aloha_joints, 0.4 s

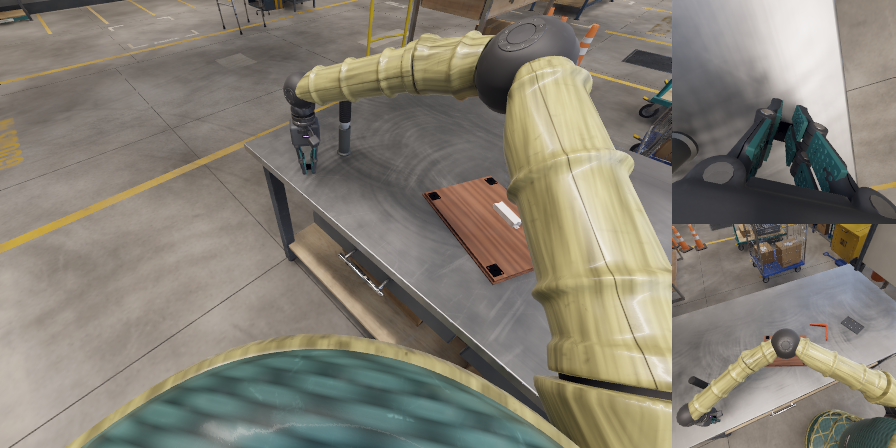R joints 109 -3 60 72 -60 -69 -135, 792 231 22, -1 -1 -100, -32 95 0, 16. Torso joints 480. Camera 126 15 564, 63 12 -77, 19 -98 0
[1.895, -0.058, 1.040, 1.250, -1.054, -1.197, -2.351, 0.14, 0.480]

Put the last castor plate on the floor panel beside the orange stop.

[1.894, -0.058, 1.038, 1.253, -1.056, -1.191, -2.349, 0.05, 0.480]
